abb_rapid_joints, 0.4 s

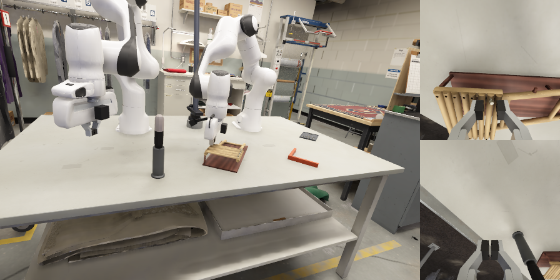R joints -30 12 14 129 -4 39 -66, 577 -506 171, 0 1 -100, -80 60 1, 3. L joints 82 34 -34 119 33 36 81, 456 -65 80, -1 0 -100, -83 56 0, 17. Camera 1292 -425 406, -87 36 -33, 35 93 10
T_ROB_R: MoveAbsJ [-29.7,12.4,13.8,129.1,-4.3,39.2,-66.1], vmax, fine, tool0;
T_ROB_R: g_MoveTo 2.7;
T_ROB_L: MoveAbsJ [81.6,34.4,-34.1,118.7,33.2,36.3,80.8], vmax, fine, tool0;
T_ROB_L: g_MoveTo 17.4;

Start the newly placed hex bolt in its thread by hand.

T_ROB_R: MoveAbsJ [-29.6,12.4,13.8,129.1,-4.7,39.2,-65.9], vmax, fine, tool0;
T_ROB_R: g_MoveTo 6.4;
T_ROB_L: MoveAbsJ [81.8,34.5,-34.2,118.7,33.1,36.3,81.0], vmax, fine, tool0;
T_ROB_L: g_MoveTo 13.2;
